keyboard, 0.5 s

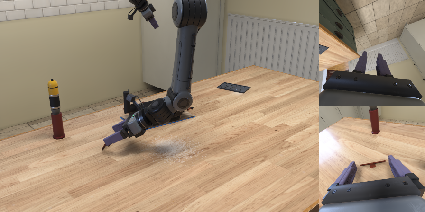R -174 602 1203, -85 51 16, 18 0 98, 94. L -28 357 2062, 46 77 45, -28 -36 89, 30. Base. Camera 647, 0 38 93, 100 1 0

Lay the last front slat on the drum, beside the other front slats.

R> a1 f1
